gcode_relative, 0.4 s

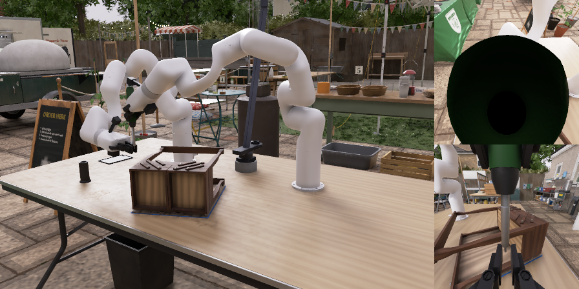R 480 -219 179, 0 99 -12, 100 0 0, 13. L 479 -189 313, -7 -77 -63, -100 9 0, 29. Camera 1466 958 544, -77 -59 -23, -60 80 -3

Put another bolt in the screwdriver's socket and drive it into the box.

T1 G91 G1 X-2.2 Y-22.5 Z-0.4 A-0.7 B0.7 C-0.3 S13.0
T2 G91 G1 X0.7 Y4.5 Z14.1 A0.0 B0.0 C0.0 S0.0
